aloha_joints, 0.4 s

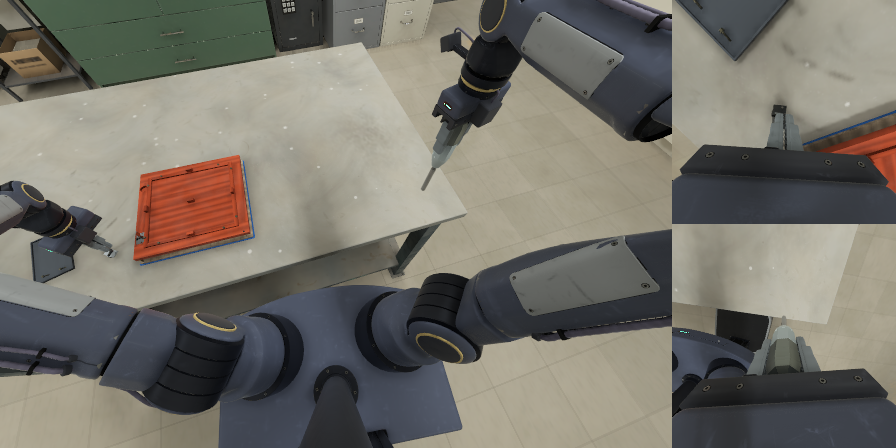R joints -47 0 -45 97 -20 84 -17, 373 -290 307, 0 1 -100, 37 -93 -1, 34. L joints 57 37 18 79 -31 55 38, 395 577 37, -1 0 -100, 91 -41 0, 2. Torso joints 454. Base. Camera 35 -9 688, 45 -7 -89, -16 -99 0
[1.001, 0.647, 0.313, 1.371, -0.539, 0.964, 0.659, 0.02, -0.818, 0.008, -0.781, 1.688, -0.343, 1.470, -0.301, 0.31, 0.454, 0.000, 0.000, 0.000]

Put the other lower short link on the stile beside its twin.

[1.005, 0.618, 0.330, 1.368, -0.532, 0.998, 0.654, 0.00, -0.820, 0.007, -0.780, 1.684, -0.343, 1.475, -0.300, 0.01, 0.454, 0.000, 0.000, 0.000]
